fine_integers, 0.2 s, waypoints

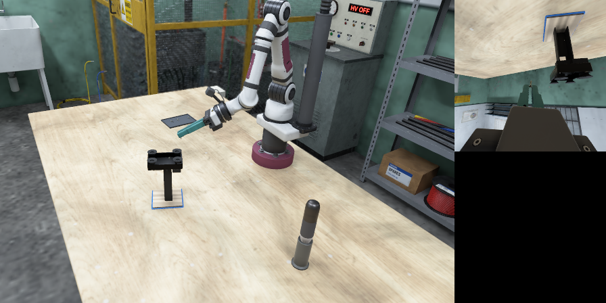R 397 -19 195, 77 -39 -50, 50 86 11, 6. Camera 830 913 728, -48 -72 -50, -85 52 6
39745,-1881,19539,6080,20161,-2051,602

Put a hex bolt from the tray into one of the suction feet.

39371,3560,19817,4714,19373,-2209,368
